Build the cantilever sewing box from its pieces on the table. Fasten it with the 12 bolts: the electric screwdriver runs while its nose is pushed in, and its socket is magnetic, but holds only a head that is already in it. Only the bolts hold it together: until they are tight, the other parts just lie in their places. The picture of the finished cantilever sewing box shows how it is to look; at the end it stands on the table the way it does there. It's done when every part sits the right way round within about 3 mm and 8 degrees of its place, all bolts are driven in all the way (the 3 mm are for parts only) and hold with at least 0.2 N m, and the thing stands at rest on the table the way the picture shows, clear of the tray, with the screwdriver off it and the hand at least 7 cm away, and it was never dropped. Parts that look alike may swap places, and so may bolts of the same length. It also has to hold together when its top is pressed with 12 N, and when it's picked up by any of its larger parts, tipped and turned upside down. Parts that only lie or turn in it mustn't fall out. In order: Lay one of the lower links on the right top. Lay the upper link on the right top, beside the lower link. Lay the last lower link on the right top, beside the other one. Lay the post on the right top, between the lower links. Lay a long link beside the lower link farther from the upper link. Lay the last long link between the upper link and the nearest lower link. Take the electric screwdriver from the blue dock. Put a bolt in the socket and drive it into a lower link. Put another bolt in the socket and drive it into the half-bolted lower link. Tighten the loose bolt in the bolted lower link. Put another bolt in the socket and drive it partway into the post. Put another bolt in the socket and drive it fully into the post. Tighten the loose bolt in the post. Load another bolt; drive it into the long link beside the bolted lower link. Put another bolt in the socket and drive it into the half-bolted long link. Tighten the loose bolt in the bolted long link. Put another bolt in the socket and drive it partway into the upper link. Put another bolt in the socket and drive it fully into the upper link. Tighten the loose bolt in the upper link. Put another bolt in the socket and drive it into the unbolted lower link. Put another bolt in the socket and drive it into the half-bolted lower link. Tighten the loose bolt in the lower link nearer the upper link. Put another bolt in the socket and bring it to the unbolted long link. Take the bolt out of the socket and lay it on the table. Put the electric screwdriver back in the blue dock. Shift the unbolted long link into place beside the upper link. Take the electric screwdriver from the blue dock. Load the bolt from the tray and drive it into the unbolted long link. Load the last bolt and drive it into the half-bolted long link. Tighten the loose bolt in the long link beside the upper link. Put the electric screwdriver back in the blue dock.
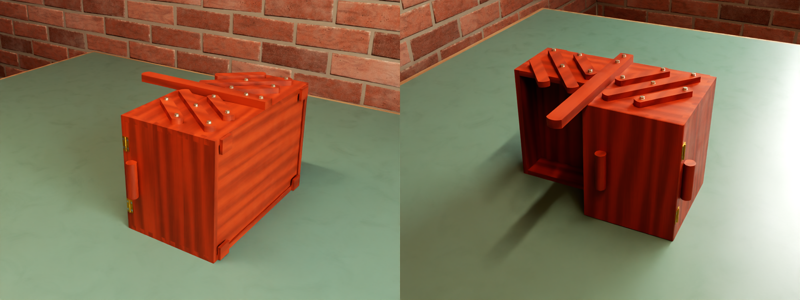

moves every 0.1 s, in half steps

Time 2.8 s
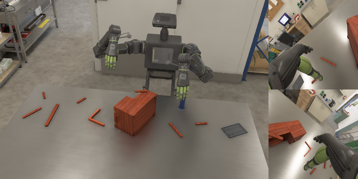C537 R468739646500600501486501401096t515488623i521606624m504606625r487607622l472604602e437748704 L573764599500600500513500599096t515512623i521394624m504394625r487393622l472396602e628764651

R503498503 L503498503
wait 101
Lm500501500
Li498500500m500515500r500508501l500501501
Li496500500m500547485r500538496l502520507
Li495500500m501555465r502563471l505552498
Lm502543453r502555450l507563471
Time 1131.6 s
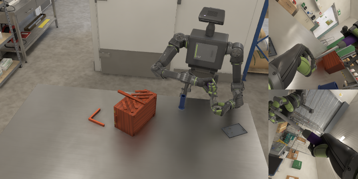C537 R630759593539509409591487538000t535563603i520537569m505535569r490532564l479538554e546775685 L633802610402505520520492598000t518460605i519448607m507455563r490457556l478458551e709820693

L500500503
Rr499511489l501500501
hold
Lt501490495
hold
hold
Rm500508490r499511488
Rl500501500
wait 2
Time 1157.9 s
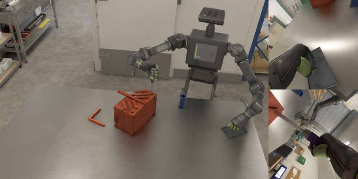C537 R536744608533514407593511535000t535564603i520537569m505535569r491532564l479538555e520757709 L671828584496599510592500540000t517464607i519442607m506456574r490460566l479461560e727793653

R501474504499500498500
R487464503499506498500t499502499l500501500
R463468502501516502500
R443478500501522502500
R438490500500524500500
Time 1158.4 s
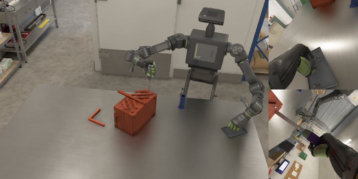C537 R529738608524513404596510526000t535564603i520537569m505535569r491532564l479538555e519754710 L671828584496599510591500540000t517464607i519442607m506456574r490460566l479461560e727793653

R439496498500524500500
R445498499501522502500l501500500
R462498501501516502500
R484502503i501508489
R497502503500504500500
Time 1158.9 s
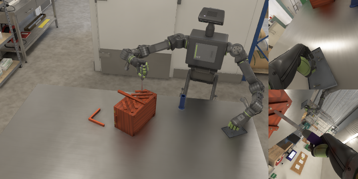C537 R516739608509513401599511510000t535564603i520537569m505535569r491532564l479538554e517754714 L671828584496599510591500540000t517464607i519442607m506456574r490460566l479461560e727793653

R501500502
hold
Rl501499500
hold
hold
hold
hold
Rr499510488
hold
hold
hold
hold
hold
Rl500501500
Ri501507489
hold
hold
Rl501500500
hold
hold
hold
hold
hold
Rl501499500
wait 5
R503498503
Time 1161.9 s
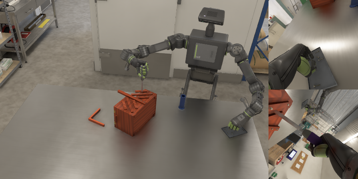C537 R516739608508513401599511509000t535564603i520537569m505535569r491532564l479538554e517754714 L671828584496599510591500540000t517464607i519442607m506456574r490460566l479461560e727793653

R503504500r499511489
R503508500m500509491
R504508499l501500500
R503506500
R503506500
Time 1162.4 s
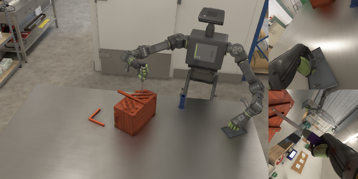C537 R516742607508513401599511509000t535564603i520537569m505536569r491532564l479538554e517755714 L671828584496599510591500540000t517464607i519442607m506456574r490460566l479461560e727793653

R501504502
Ri500507488l500501500
R503498503503500500500
hold
Rm500508490
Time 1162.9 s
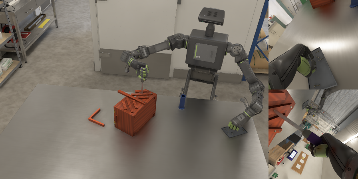C537 R516743607508514401599511509000t535564603i519537569m505536569r491532564l479539555e517756714 L671828584496599510592500540000t517464607i519442607m506456574r490460566l479461560e727793653

hold
Rt499503498l501500500
Ri501507488
hold
R501500502t499504498l501499500
R501504502
R503508500t499504497
R503512500i502507489
R503512500t498504497
